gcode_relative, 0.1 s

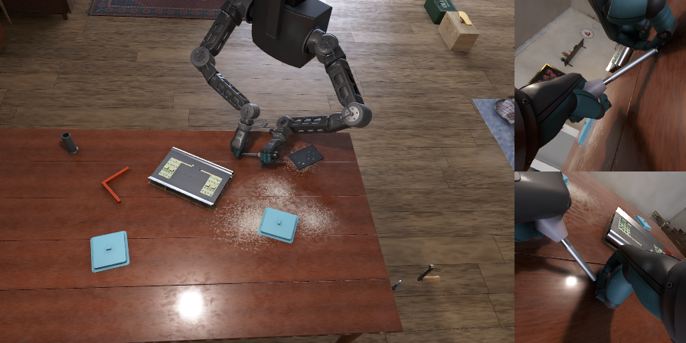R 461 140 -5, 1 0 -100, 98 21 1, 0, tips 17 41 106, 19 50 107, 7 45 63, -11 43 56. L 455 295 26, 53 42 -74, -84 19 -50, 0, tips 36 -63 103, 20 -34 72, 5 -34 71, -9 -31 65. Base. Camera 1365 851 1419, -50 -33 -80, -64 77 8

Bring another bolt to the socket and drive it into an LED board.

T2 G91 G1 X-1.0 Y2.8 Z1.6
